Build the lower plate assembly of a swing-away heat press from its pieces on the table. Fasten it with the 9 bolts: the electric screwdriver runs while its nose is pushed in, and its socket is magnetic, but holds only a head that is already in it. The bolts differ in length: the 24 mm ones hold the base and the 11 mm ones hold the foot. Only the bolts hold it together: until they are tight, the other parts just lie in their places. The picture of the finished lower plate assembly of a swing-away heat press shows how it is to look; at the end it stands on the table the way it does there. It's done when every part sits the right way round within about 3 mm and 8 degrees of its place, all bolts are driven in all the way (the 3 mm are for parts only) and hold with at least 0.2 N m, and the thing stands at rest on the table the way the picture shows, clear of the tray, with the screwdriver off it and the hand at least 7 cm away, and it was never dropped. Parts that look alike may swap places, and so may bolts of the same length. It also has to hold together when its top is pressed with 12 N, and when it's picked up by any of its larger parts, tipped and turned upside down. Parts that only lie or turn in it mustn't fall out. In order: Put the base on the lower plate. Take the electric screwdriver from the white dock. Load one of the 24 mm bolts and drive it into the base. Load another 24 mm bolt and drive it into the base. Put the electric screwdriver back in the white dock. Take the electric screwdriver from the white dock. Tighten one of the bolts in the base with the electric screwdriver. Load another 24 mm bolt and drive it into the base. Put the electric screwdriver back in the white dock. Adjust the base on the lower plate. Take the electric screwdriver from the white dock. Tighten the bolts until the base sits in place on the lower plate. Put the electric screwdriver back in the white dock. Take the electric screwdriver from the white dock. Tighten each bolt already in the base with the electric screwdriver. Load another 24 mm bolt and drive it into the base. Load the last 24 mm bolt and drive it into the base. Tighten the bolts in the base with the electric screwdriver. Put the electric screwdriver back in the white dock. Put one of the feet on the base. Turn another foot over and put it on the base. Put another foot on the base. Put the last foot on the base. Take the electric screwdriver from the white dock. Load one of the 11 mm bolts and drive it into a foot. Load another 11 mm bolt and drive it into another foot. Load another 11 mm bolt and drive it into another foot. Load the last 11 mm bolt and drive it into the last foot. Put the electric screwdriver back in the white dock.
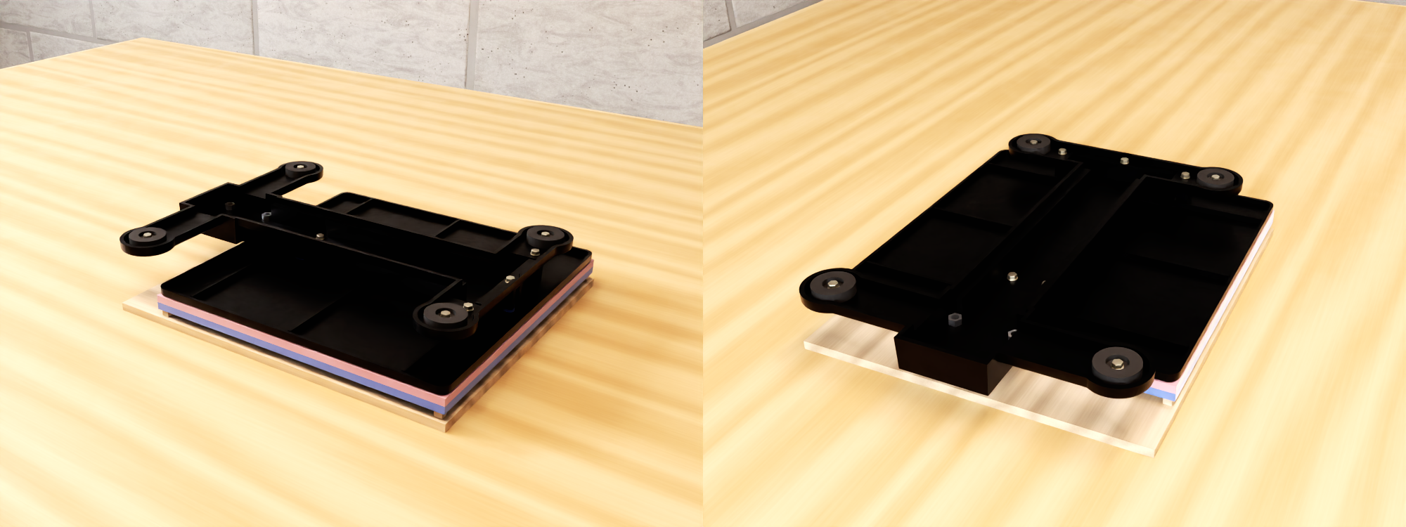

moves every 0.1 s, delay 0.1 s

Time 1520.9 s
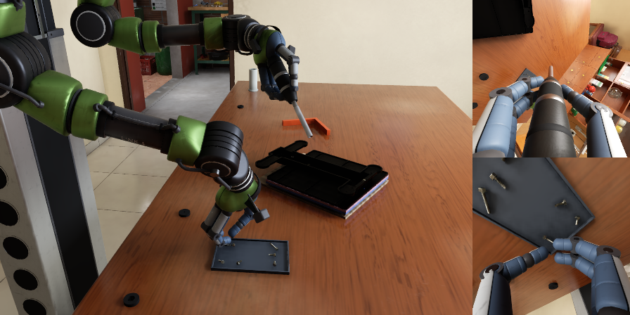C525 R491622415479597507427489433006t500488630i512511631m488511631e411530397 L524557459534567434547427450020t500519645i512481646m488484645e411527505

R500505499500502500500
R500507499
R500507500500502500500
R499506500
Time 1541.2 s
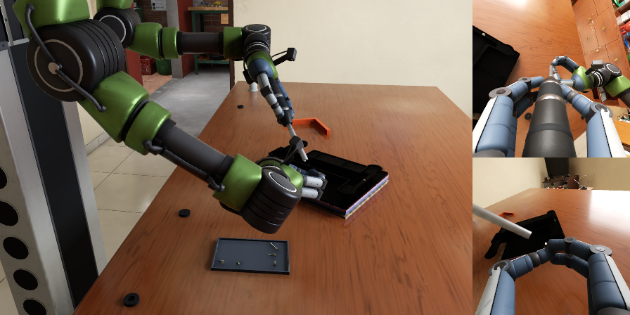C525 R535595429567534566566515426000t500497628i512503630m488504630e441526392 L521569453535569436445459427020t500519645i512481646m488484645e425529506

L499499501522542461500
L499499501523542460500
L499499501523542460500
L499498501523542460500
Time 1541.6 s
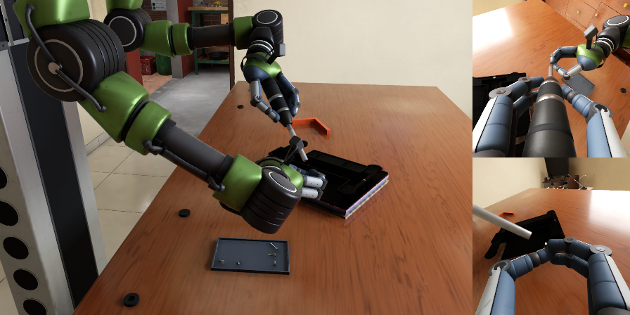C525 R535595429567534566566515426000t500497628i512503630m488504630e441526392 L521569453536569437410507456020t500519645i512481645m488484645e431530506

L499498501522542461500i500527488
L499498501522542461500
L499498500522542461500
L499499500522541460500
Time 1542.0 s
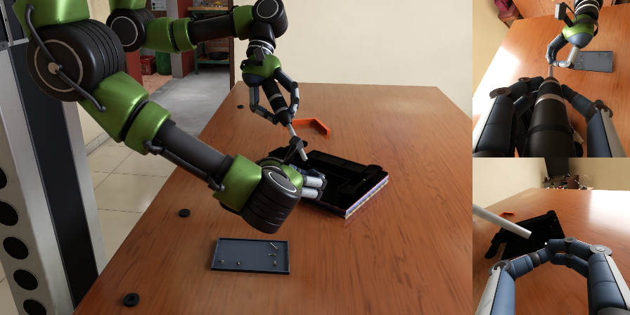C525 R535595429567534566566515426000t500497628i512503630m488504630e441526392 L522569454537568437411546498020t500519645i512481646m488484645e432530506

L499498500522541460500
L499499501523541460500
L499498501521537464500
L499498501514526475500
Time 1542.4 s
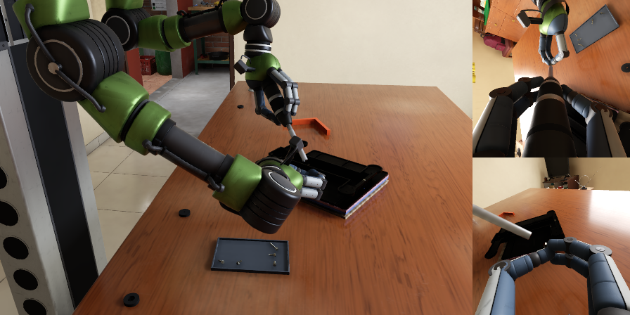C525 R535595429567534566566515426000t500497628i512503630m488504630e441526392 L522569453538567437452573549020t500519645i512481646m488484645e428530508

hold
hold
hold
hold
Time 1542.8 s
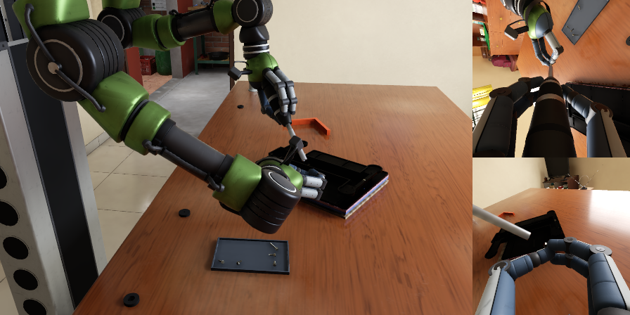C525 R535595429567534566566515426000t500497628i512503630m488504630e441526392 L522568454538567436468574559020t500519645i512481646m488484645e426529509

hold
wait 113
L499501498
L500503495
L501506492
